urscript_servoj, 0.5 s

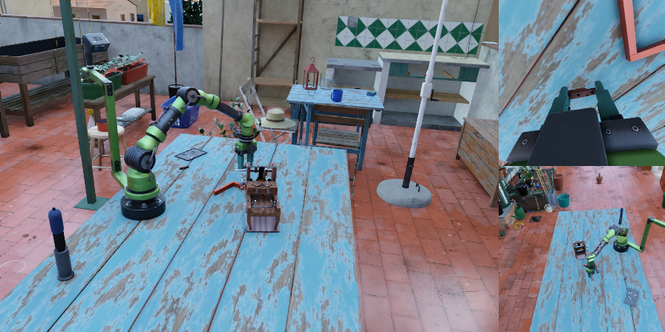R joints -17 46 -18 78 -4 69 59, 511 50 58, 0 0 -100, -99 -14 0, 45. Camera -461 -1364 811, 53 75 -40, 83 -56 4
servoj([-0.2897, 0.7950, -0.3084, 1.3606, -0.0745, 1.2050, 1.0319])
rq_move(132)

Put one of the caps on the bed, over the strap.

servoj([-0.1641, 0.5881, -0.2875, 1.4075, -0.2327, 1.3923, 0.6163])
rq_move(159)
